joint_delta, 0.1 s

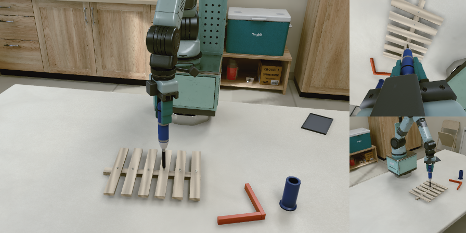R joints -13 30 -14 116 12 36 46, 429 -18 216, 1 0 -100, -82 -58 -1, 32. Camera 1276 149 682, -87 -14 -47, -16 99 1

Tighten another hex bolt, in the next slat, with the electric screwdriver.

R500501500500500499500468
